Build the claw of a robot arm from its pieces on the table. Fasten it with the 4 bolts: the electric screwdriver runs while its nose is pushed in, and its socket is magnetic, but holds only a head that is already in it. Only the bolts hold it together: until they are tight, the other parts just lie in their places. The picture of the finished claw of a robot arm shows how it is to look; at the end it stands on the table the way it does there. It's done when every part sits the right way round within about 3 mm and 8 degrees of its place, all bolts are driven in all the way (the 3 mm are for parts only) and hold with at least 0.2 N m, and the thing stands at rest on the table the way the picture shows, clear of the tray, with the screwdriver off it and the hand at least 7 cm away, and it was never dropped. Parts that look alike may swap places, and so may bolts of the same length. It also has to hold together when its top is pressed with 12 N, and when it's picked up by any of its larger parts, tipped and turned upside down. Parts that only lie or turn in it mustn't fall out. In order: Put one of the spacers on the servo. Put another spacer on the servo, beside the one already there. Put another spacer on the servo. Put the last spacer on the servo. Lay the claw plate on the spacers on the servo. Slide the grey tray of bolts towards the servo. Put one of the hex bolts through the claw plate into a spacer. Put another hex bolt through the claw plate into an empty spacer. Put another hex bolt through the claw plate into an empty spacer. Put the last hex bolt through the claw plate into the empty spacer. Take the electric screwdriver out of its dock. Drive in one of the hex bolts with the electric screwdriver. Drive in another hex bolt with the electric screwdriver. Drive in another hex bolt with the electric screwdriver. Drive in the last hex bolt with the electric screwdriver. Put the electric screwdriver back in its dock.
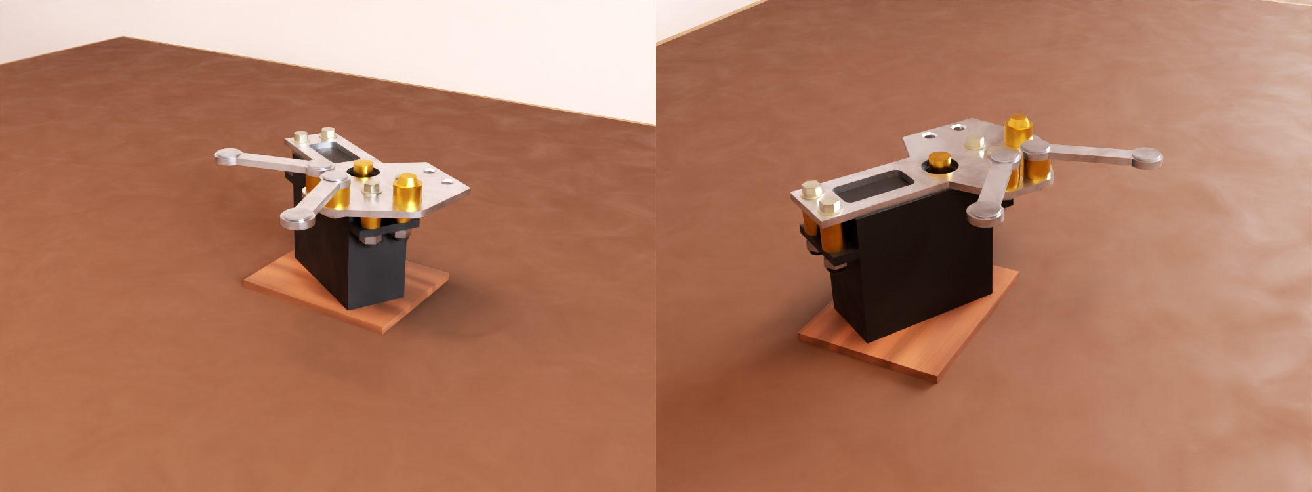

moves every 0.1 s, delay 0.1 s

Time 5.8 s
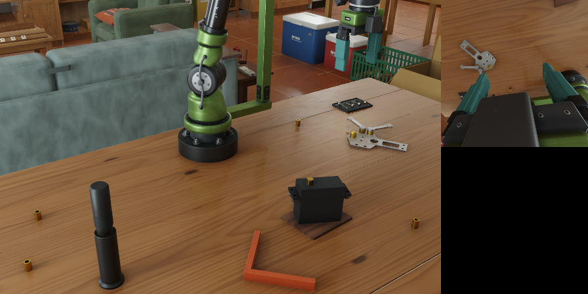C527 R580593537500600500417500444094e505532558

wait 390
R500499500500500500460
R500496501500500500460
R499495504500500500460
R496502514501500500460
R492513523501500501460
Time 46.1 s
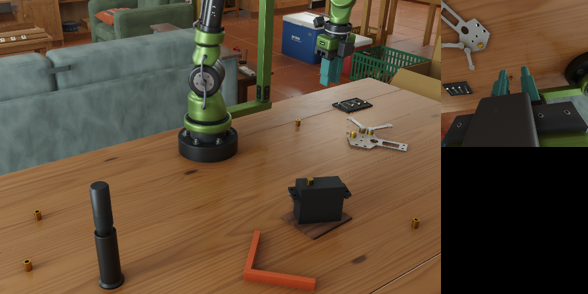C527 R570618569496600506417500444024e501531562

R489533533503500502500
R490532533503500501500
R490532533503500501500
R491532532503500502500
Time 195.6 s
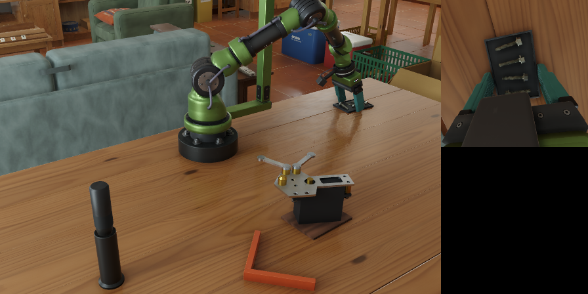C527 R609661640530594517549501413078e554567574

hold
hold
hold
hold
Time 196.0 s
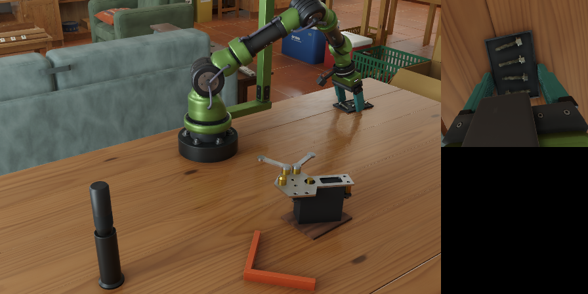C527 R609661640530594517549500413078e554567574

hold
hold
hold
hold
hold
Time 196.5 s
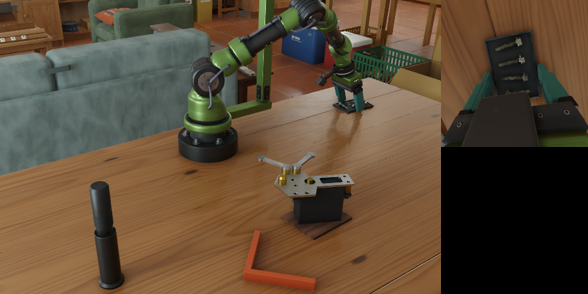C527 R609661640530594517549500413078e554567574

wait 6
R499500501
R500500499
R502500497500501501500
R504500493500503501500
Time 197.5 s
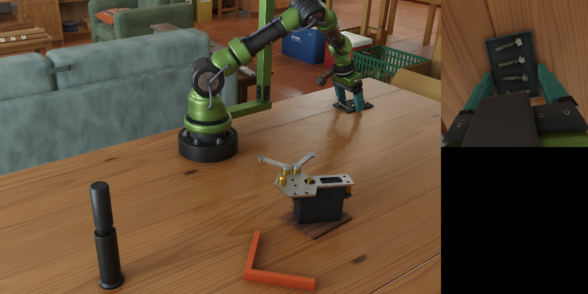C527 R609661640530594517549501413078e555567574

R506500488500505500500
R509500482500508500500
R511500476499511500500
R513500472499512499500
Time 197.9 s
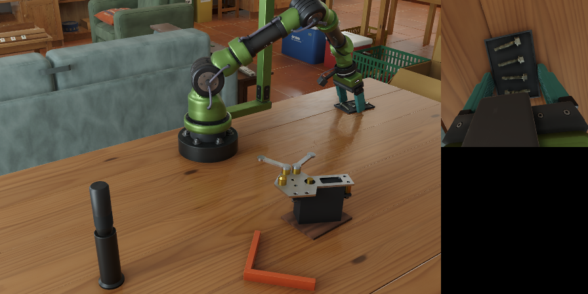C527 R611661635530594516541502409078e554566573

R513500468499514499500
R512500466499515500500
R510500465498515500500
R509500465499515500500
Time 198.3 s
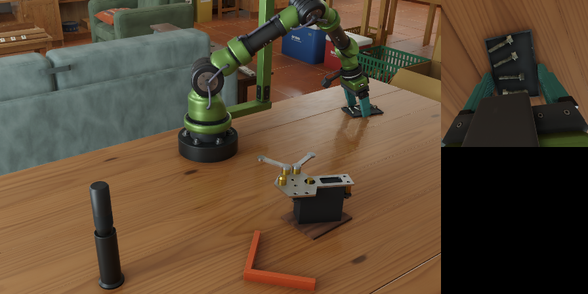C527 R614661626532594510526502403078e553564570

R507500466499515500500
R505500464498515500500
R504500464499515499500
R502500465499515499500
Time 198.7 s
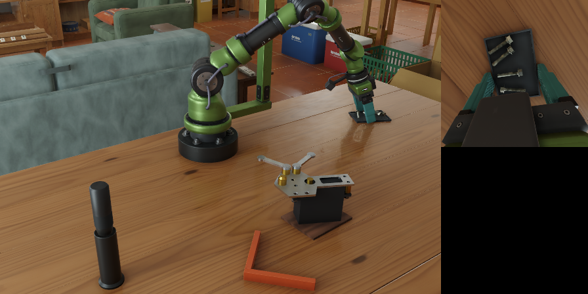C527 R616661613534594503506501400078e551561567

R500500464499515500500
R499501463498516501500
R497500463498515501500
R495501464499515500500
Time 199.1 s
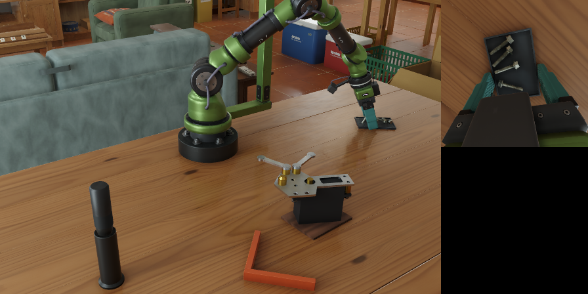C527 R616661602534594497487501401078e549558564

R493501466499515500500
R491501466498515501500
R491500466499516501500
R489500466499516501500
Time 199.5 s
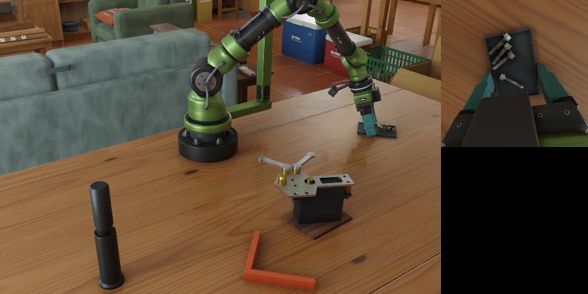C527 R613661590533594491469502405078e546555562

R488501468498515501500
R488501472498513501500
R488501476499511501500
R490500480499510501500
